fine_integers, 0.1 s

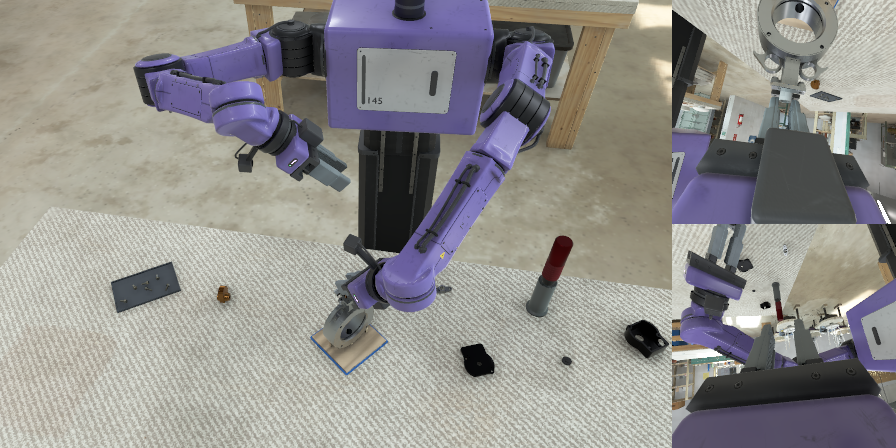R 447 -101 414, -19 68 -71, -97 -26 1, 30. L 509 -81 196, -48 -52 -70, 74 -67 -1, 16. Camera 1136 -5 1008, -69 -10 -72, -12 99 -3
44702,-10121,41449,-20186,15553,8346,2960,50890,-8056,19629,24164,10835,-10152,1620

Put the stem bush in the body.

44697,-10120,41452,-20185,15561,8348,2959,50904,-8070,19257,24167,10836,-10146,1230
